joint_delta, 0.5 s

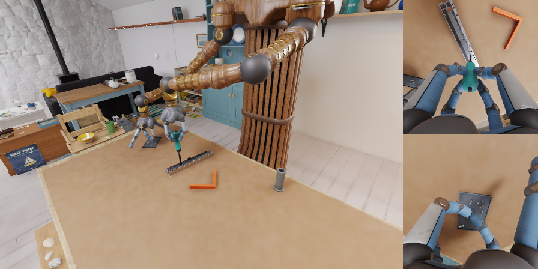R joints 76 48 -91 89 48 -89 103, 613 -486 54, 0 0 -100, 2 -100 0, 4, tips 0 -12 163, 146 0 158, 0 12 163, -146 0 157. L joints 9 80 -101 87 80 -79 1, 636 -119 215, 0 1 -100, -19 98 1, 29, tips 0 22 178, 24 -1 178, 0 -27 177, -25 0 178. Torso joints 453. Base. Camera 1161 658 737, -59 -65 -49, -71 70 -7

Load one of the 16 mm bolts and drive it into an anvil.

R499500500500501500500500m500500500 L499497498498498502499486t504471481i464500477m495549458r538491474 B500500500
